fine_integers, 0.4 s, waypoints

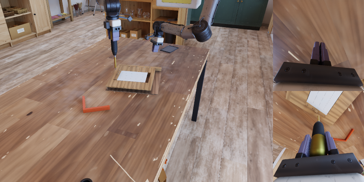R 627 -219 276, 0 1 -100, 57 82 1, 36. L 229 -95 82, 12 -11 -99, -68 -73 0, 2. Base. Camera 1707 355 650, -80 -32 -51, -37 93 0
62678,-21929,27624,-9428,-29898,-137,3561,22878,-9504,8202,28621,-11216,2392,206,0,0,0

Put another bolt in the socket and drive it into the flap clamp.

62905,-21378,25664,-9430,-29901,-138,33,22917,-9519,8211,28619,-11226,2397,427,-1,0,0
